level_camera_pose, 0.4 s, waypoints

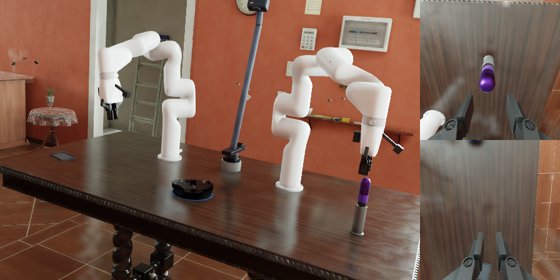R -394 370 1889, 16 98 -10, -51 0 -86, 20. L 577 398 1468, -1 100 0, -46 0 -89, 52. Camera 649, 2 23 97, 100 -9 0
R401593722516598490449500414020 L644599617499600500454500411052

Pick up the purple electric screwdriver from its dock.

R385585731504600497449500414020
